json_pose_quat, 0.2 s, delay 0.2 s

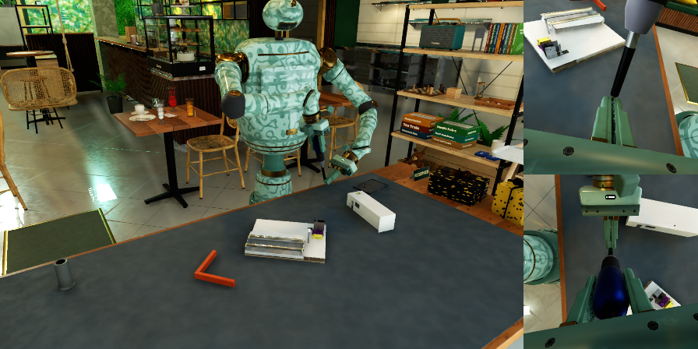R 348 -13 1035, 1 28 -96, 97 22 7, 35. L 349 47 880, 1 -84 -55, -100 -1 0, 2. Base. Camera 1427 -906 1505, -79 47 -39, 51 86 0
{"right": {"position": [0.348, -0.013, 1.035], "rotation": [0.087, -0.615, -0.775, -0.113], "gripper": 0.035}, "left": {"position": [0.349, 0.047, 0.880], "rotation": [0.334, 0.626, -0.619, 0.338], "gripper": 0.002}, "base": [0.000, 0.000, 0.000]}

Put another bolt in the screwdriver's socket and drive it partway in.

{"right": {"position": [0.348, -0.013, 1.034], "rotation": [0.102, -0.688, -0.710, -0.106], "gripper": 0.024}, "left": {"position": [0.347, 0.048, 0.881], "rotation": [0.335, 0.625, -0.618, 0.340], "gripper": 0.000}}
